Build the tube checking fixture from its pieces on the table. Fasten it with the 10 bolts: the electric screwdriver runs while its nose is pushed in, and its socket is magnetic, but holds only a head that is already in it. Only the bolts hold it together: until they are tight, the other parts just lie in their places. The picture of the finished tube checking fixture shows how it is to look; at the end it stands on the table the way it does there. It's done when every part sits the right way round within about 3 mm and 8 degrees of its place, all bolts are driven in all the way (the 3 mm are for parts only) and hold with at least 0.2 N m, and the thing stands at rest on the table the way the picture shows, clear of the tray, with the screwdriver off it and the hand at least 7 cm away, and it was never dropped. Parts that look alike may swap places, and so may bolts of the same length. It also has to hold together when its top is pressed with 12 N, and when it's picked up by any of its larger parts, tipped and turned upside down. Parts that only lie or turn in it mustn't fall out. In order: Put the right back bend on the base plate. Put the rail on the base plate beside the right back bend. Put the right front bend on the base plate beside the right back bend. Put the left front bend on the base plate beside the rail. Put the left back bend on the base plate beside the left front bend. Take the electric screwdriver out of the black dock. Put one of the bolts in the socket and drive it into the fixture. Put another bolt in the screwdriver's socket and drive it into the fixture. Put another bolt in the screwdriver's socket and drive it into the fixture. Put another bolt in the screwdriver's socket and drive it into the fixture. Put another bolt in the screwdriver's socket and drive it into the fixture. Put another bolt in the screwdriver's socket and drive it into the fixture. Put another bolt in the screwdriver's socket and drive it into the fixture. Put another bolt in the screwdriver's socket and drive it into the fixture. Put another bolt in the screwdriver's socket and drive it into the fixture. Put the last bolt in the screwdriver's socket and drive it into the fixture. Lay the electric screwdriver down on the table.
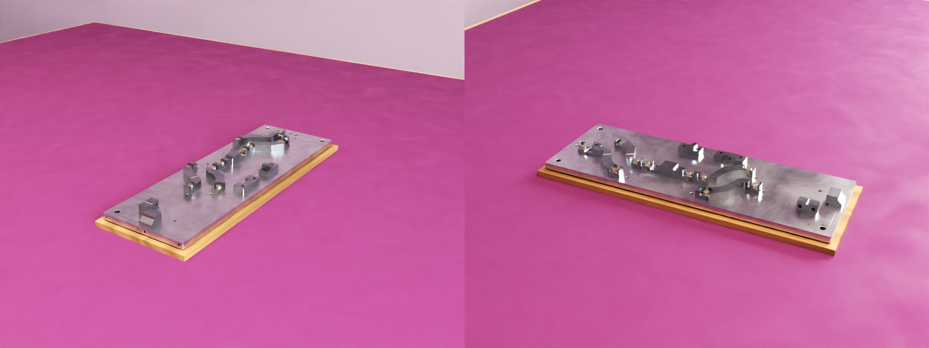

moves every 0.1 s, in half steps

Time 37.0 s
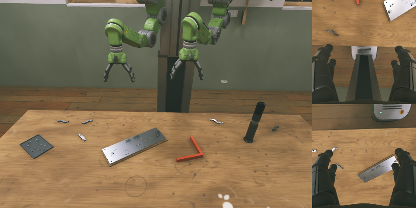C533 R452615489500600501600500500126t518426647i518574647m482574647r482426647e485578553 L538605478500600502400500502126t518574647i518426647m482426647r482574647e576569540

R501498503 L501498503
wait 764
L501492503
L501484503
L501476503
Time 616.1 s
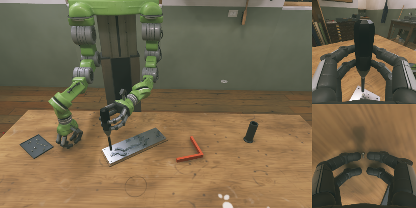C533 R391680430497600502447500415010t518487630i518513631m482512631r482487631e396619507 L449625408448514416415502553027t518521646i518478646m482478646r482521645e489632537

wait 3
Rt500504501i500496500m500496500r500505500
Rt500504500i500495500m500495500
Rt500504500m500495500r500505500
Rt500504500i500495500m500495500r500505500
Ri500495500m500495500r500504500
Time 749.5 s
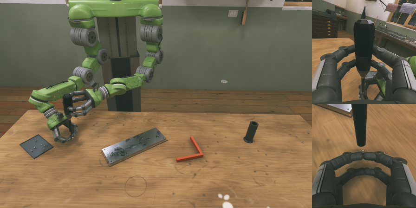C533 R393672428561571463449499414000t519493630i518506630m482506630r482494630e389626523 L406618424426507433434476571027t518521646i518478646m482478646r482521646e482630536

R504492502481500469500 L501506503
R504492502481500469500 L503504503
R504494502481502469500
R504494502481502469500
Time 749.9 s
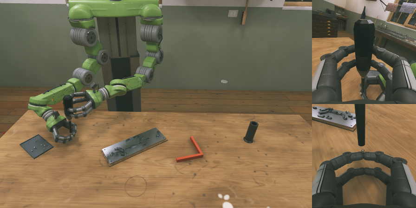C533 R394670427574549455448499415000t519493630i518506630m482506630r482494630e388629524 L406619424426507433434476571027t518521646i518478646m482478646r482521646e482631537

R502494501482500472500i501491495
R502496501483500475500
R504496502487500481500
R503496503490500484500 L501496503
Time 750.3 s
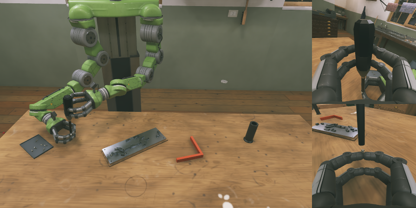C533 R395669427581531450448499415000t519493630i518506630m482506630r482494630e387632524 L406619424426507433434476571027t518521646i518478646m482478646r482521646e482631537

R501496503492500488500
R501496503494500493500
hold
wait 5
Ri501491495
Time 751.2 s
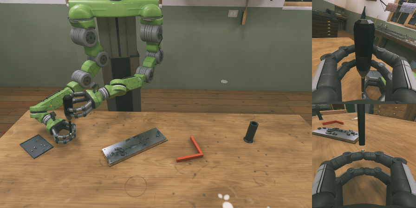C533 R395668427582525449448499415000t519493630i518506631m482506630r482494630e386633523 L406619424426507433434476571027t518521646i518478646m482478646r482521646e482631537

Ri501491495
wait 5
Ri501491494
Ri501491494
Ri501491494
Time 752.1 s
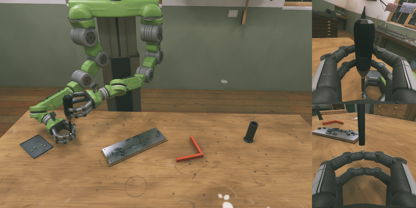C533 R395668427582525449448499415000t519493630i518505631m482506630r482494630e386633523 L406619424426507433434476571027t518521646i518478646m482478646r482521646e482631537

Ri501491494
Ri501491494
Ri501491494
Ri501491494
Ri501491494
Ri501491494
Ri501491494
Ri501491494
Ri501491494 Li500544474
Ri501491494
Ri501491494
Ri501491494
Ri501491494
Ri501491494
Ri501491494
Ri501491494
Ri501491494
Ri501491494
Ri501491494
Ri501491494
Ri501491494
R501496503t499507495i501490493m500489494r500511493
R503492503t499511492i501484488m500484489r500517488
R505488504t500513491i501481486m500481487r500519486
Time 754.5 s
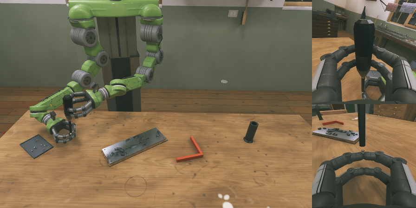C533 R395667427582525449448499415000t518493630i518506631m482505630r482495630e386632524 L406619424426507433434476571027t518521646i518478646m482478646r482521646e482631537

R504488502i501481486
R504488502i501481485r500519487
R504488502i501480485
R504490502i501480485 Lm500543475
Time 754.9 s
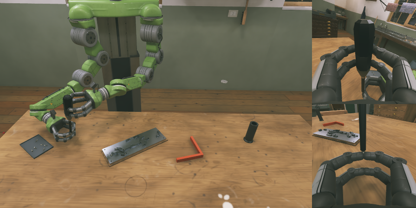C533 R395665427582526449448499415000t519494630i518506631m482505630r482495630e387632524 L406619424426507433434476571027t518521646i518478646m482478646r482521646e482630537

R502488501i501480485
R503488499i501480485
R503486499i501480485
R504486500i501480485
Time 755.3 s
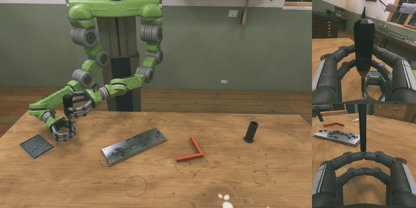C533 R396664427583525450448499415000t519494630i518506631m482505630r482495630e387632524 L406618424426507433434477571027t519521646i518478646m482478646r482521646e482630537

R504488502i501480485
hold
hold
R502496501
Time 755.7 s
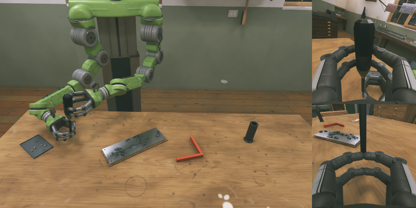C533 R396663427583525450448499415000t519494630i518506631m482505630r482495630e387631524 L406618424426507433434477571027t519521646i518478646m482478646r482521646e482630537

R502498501
R499502502
R499504502
R500502504i501480484
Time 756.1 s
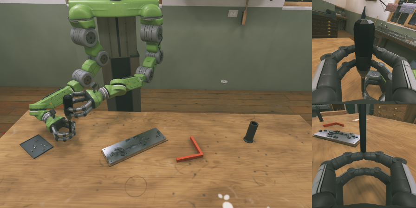C533 R395664427583525449448499415000t519494630i518506631m482505630r482495630e387632524 L406619424426507433434477571027t519521646i518478646m482478646r482521646e482630537

R500500504i501480484
Ri501480484
Ri501480484
Ri501480484
Ri501480484
Ri501480484
Rt499512492i501480484
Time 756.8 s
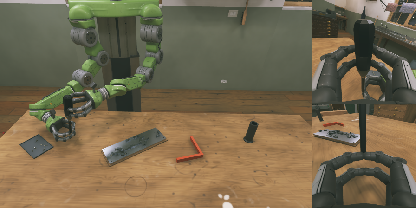C533 R395665427582525449448499415000t519494630i518506631m482505630r482495630e387632524 L406619424426507433434476571027t519521646i518478646m482478646r482521646e482631537

Ri501480484
Rt500509494i501484487m500485490r500515490
Rt500507496i501487490m500488493r500512493
Rt500506497i501489492m500490495r500510495
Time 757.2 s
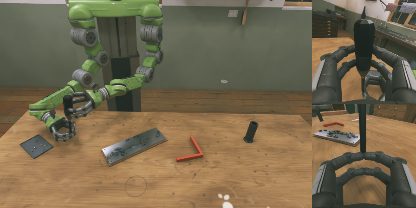C533 R395665427582525449448499415000t518493630i518506631m482505630r482495630e387632524 L406619424426507433434476571027t519521646i518478646m482478646r482521646e482631537

R502500501t500505497i501490493m500492495r500508495 Li501544474m501543475
R501502503t500504498i501492494m500493496r500507496 Li501544474m501543475
R501506503t500503498i501493494m500494496 Li501544474m501543475
R500510504t500503499i501493495m500494497r500506497 Li501544474m501543475
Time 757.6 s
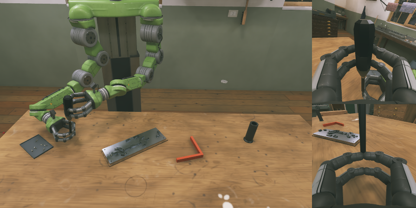C533 R395666427583525449448499415000t518493630i518506631m482506630r482495631e386632524 L406619424426507433434476571027t518521646i518478646m482478646r482521646e482631537

R499512506i501494495m500495497 Li501544474m501543475
R498514505t500502499i501495496m500496498r500504497 Li501544474m501543475
R498514505i501495496 Li501544474m501543475
R498510504t500502499i500497499m500495498r500505498 Li501544474m501543475
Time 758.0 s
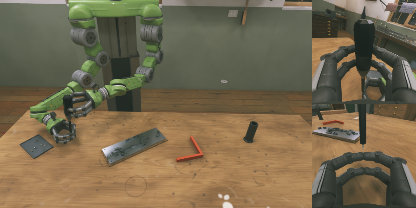C533 R395669428583525450448499415000t518494630i518504630m482506631r482494631e386633524 L406619424426507433434476571027t518521646i518478646m482478646r482521646e482631537

Rr500505498 Li501544474m501543475
Li501544474m501543475
Ri500497498m500495497r500505497 Li501544474m501543475
Rr500506497 Li501544474m501543475
Li501544474m501543475
Li501544474m501543475
Li501544474m501543475
Li501544474m501543475
Li501544474m501543475
Li501544474m501543475
Li501544474m501543475
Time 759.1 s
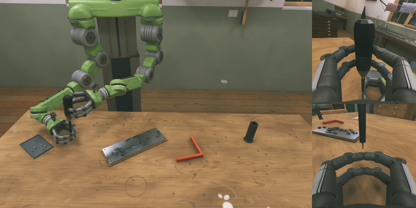C533 R394669428582525449448499415000t518494630i518504630m482506631r482494631e386633524 L406619424426507433434476571027t518521646i518478646m482478646r482521646e482631537

Li501544474m501543475
Li501544474m501543475r501458475
Li501544474m501543475r501458475
Li501544474m501543475r501458475
Li501544474m501543475r501458475
Lt500471486i501544474m501543475r501458476
Li501544474m501543475r501458476
Li501544474m501543475r501458475
Li501544474m501543475r501458475
Li501544474m501543475r501458475
Li501544474m501543475r501458475
Li501544474m501543475r501458475
Li501544474m501543475r501458476
Li501544474m501543475r501458476
Li501544474m501543475r501458476
Li501544474m501543475r501458475
Li501544474m501543475r501458475
Li501544474m501543475r501458476
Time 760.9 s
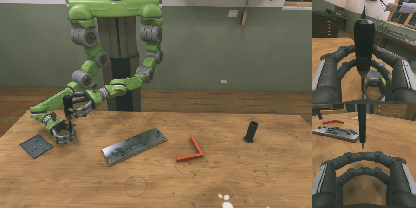C533 R394669428582525449448499415000t518494630i518504630m482506631r482494631e386633524 L406619424426507433434476571027t518521646i518478646m482478646r482521646e482631537

Li501544474m501543475r501458476
Li501544474m501543475r501458476
Li501544474m501543475r501458476
Li501544474m501543475r501458476
Li501544474m501543475r501458476
Li501544474m501543475r501458476
Li501544474m501543475r501458476
Li501544474m501543475r501458476
Li501544474m501543475r501458476
Li501544474m501543475r501458476
Li501544474m501543475r501458476
Li501544474m501543475r501458476
Li501544474m501543475r501458476
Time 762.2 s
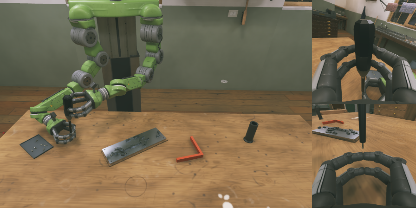C533 R394669428582525449448499415000t518494630i518504630m482506631r482494631e386633524 L406619424426507433434476571027t518521646i518478646m482478646r482521646e482631537

Li501544474m501543475r501458476
Li501544474m501543475r501458476
Li501544474m501543475r501458476
Li501544474m501543475r501458476
Li501544474m501543475r501458476
Li501544474m501543475r501458476
Li501544474m501543475r501458476
Li501544474m501543475r501458476
Li501544474m501543475r501458476
